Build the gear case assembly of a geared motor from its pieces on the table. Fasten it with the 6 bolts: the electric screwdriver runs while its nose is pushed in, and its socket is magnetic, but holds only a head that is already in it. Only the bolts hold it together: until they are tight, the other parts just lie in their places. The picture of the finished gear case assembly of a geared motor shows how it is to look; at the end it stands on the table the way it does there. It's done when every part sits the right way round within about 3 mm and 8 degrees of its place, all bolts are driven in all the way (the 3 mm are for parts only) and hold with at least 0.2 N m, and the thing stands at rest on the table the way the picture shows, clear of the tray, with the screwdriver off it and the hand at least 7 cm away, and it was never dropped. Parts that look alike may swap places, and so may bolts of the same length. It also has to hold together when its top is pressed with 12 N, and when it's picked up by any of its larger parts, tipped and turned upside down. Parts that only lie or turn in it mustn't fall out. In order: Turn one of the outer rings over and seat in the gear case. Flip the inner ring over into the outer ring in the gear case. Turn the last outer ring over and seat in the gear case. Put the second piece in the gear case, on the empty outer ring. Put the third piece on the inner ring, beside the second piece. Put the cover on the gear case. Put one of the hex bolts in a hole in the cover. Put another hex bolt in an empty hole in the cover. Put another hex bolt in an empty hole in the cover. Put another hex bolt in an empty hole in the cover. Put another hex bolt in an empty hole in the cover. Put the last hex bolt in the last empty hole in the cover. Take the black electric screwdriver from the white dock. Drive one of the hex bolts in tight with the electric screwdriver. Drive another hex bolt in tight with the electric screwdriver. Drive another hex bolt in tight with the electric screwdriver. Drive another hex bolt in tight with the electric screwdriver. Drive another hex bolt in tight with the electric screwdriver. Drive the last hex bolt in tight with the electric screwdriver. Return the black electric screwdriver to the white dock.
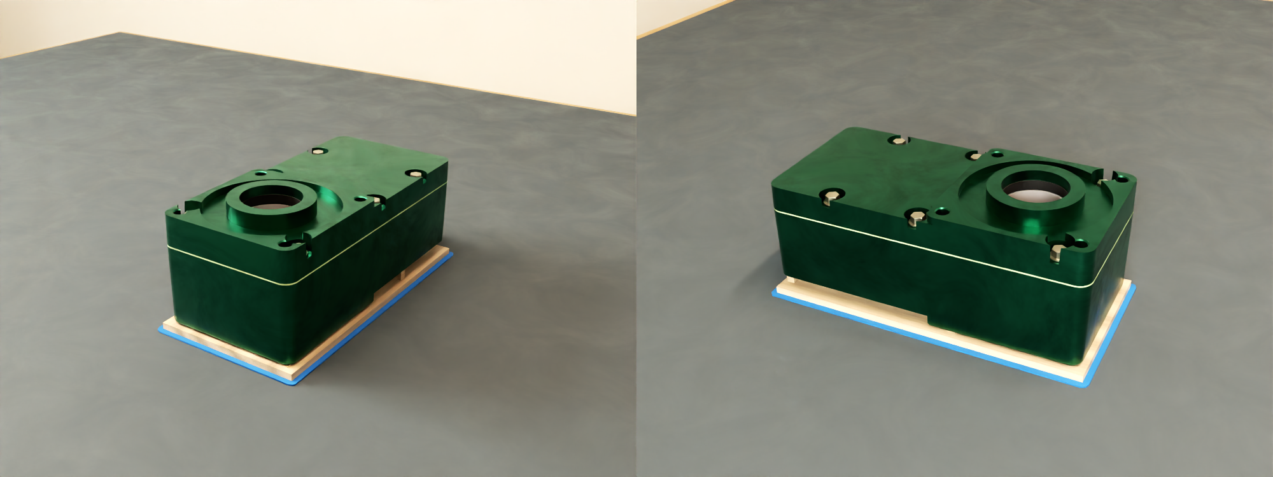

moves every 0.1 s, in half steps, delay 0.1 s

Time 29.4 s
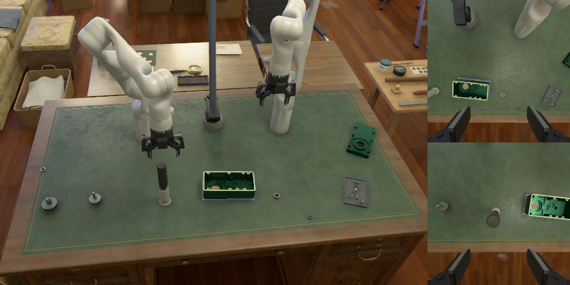C546 R466763487501600500599499513085e410677543 L566745542500600500599500513086e595663615

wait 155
L504498500500498500496
L519492497498492499500
L538486493494484499490
L562480488492474499500
L579480484492466499493
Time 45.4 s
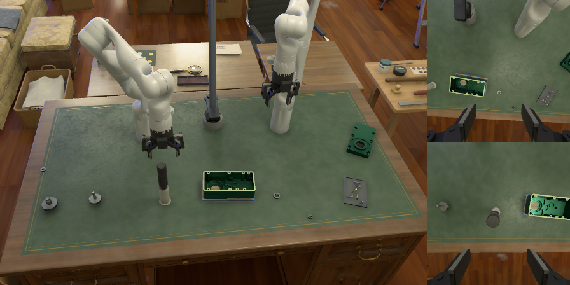C546 R466763487501600500599499513085e410677543 L574743540501600497597500524073e596663618

L584482482490464498500
L582488481489464495493
L576496481490462493500
L566504478492462494494
L558512477492464494500
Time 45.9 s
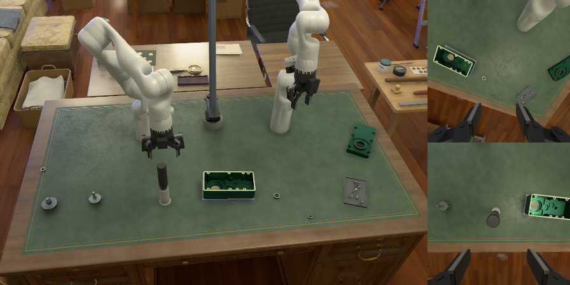C546 R466763487501600500599499513085e410677543 L594740535507599489584500555050e596664622

L549518478492464492497
L537526479492468492500
L524532480492472492500
L514532482492470492500
L507532483493466491500
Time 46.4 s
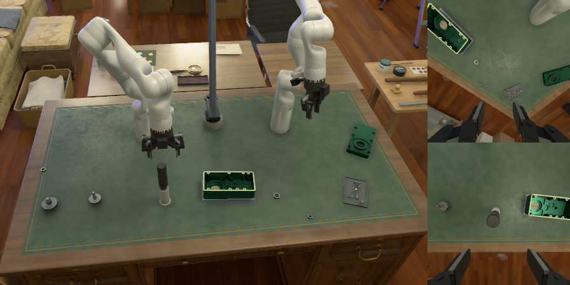C546 R466763487501600500599499513085e410677543 L603747530516598486564500577047e595663619

L503534484493464491500
L500538480493464491500
L499540482495466491500
L495544482496468489500
L491548481496468489500
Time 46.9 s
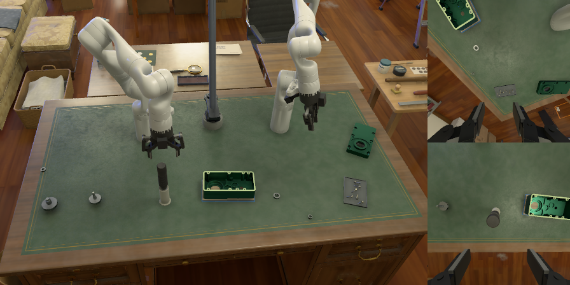C546 R466763487501600500599499513085e410677543 L603757525528595489536500593047e594663609

L484554478498468490493
L480562476497466492500e461508429
L476572474498466490500
L471582477498464488500
L465586476498464488500e432530405
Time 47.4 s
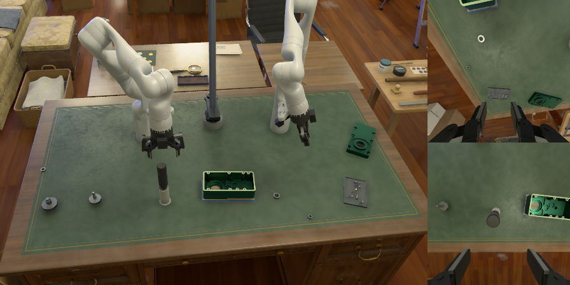C546 R466763487501600500599499513085e410677543 L598775519539592498506499600040e584666589

L464584473498464488500
L467584470500464489500
L468584469500464489500
L465584470502464490500
L461586474502464490500
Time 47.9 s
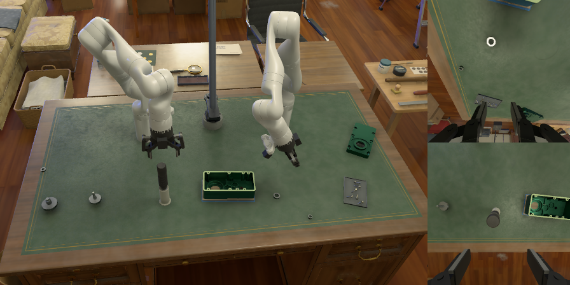C546 R466763487501600500599499513085e410677543 L589797511546588513473500596040e565680562

L463588475502464490500
L464584478503466493500
L471574481505468493500
L479560484503472493500
L485546489502476494500
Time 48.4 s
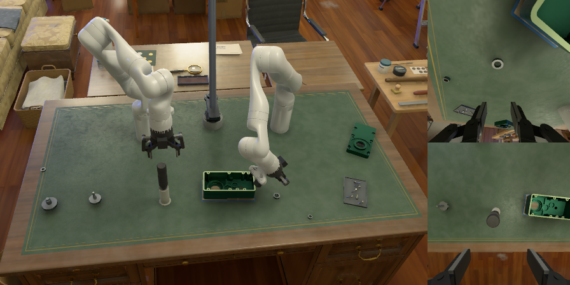C546 R466763487501600500599499513085e410677543 L581817506547583530445500584040e554701542

L488542493502484496500
L492546492
L491550496502498501500e485536480
L495538496
L498524499
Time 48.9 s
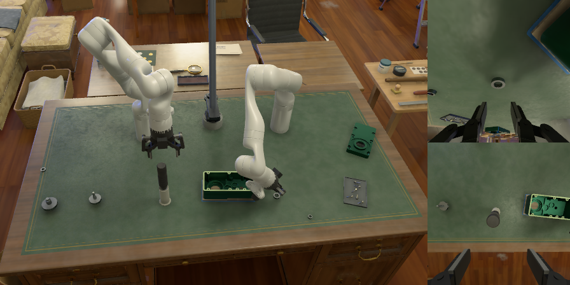C546 R466763487501600500599499513085e410677543 L578828504546582535439500579040e550711535

L500510500
hold
hold
hold
hold
L500500500
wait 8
L500504500
L500514500
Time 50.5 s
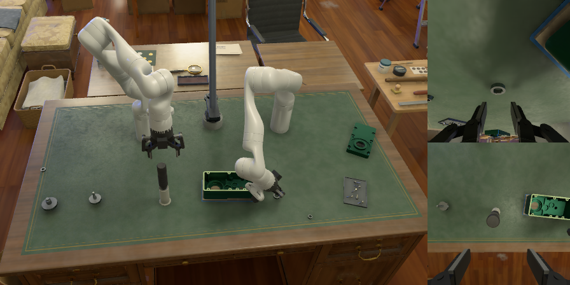C546 R466763487501600500599499513085e410677543 L578829504545582535439500579040e550711535

L500522500
L503524499
L501520498
L501518498
L499514497
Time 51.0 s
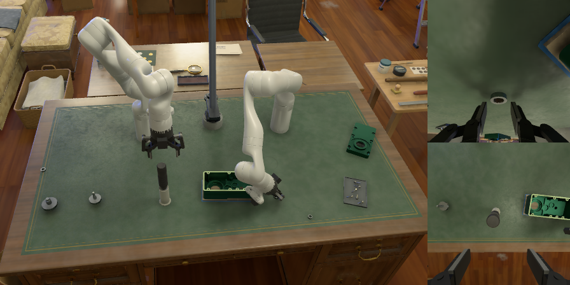C546 R466763487501600500599499513085e410677543 L578835504545582535439500579040e550715532

hold
L501502498
hold
L500500500
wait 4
L500500500500500500484
hold
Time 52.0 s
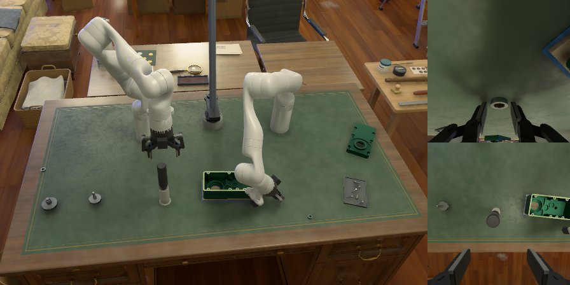C546 R466763487501600500599499513085e410677543 L578836504545582535439500579040e550716532

hold
hold
hold
L502500501500500500495
hold
hold
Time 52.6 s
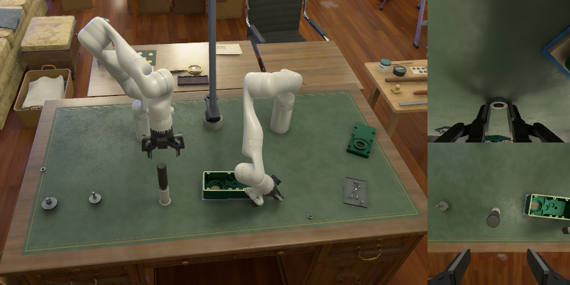C546 R466763487501600500599499513085e410677543 L578836504545582535439500579027e550715532

hold
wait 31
R509500500500500496496 L500492500
R526502496502500490500 L501474498
R549502493503500482486 L504460491
R574498491504500471500 L510458482
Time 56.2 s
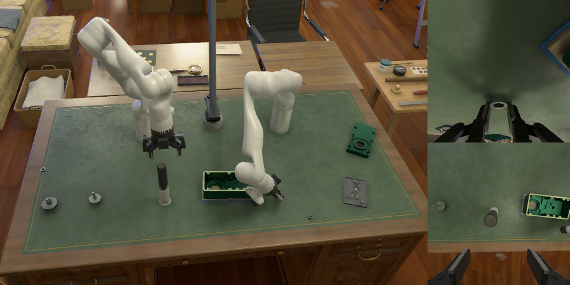C546 R469763486505600501599495513072e409678541 L578832504545582534439500579027e551713533

R590496489504500465491 L517464477495502507500
R591496487503500462500 L519468467486506518500
R592498488504500460493 L525468456482510527500
R592498490504500460500 L532464446480510531500
R589500495506500461494 L536460437479510534500
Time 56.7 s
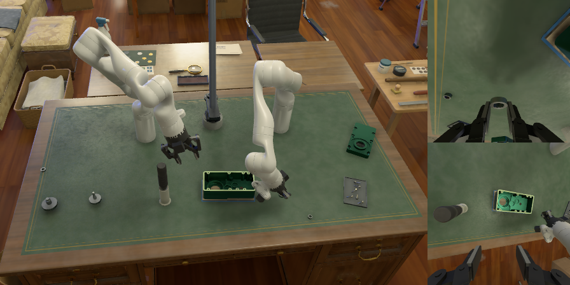C546 R492763484536593505593464512054e405684532 L584823495536590524443500582027e564701537

R590500504504500460500 L532458431479510534500
R590500508504500460500 L531458433479510534500
R590496513504500460500 L531458437479510534500
R589494517504502460500 L532456446480510535500
R587498525505502459500 L528456455482512536500
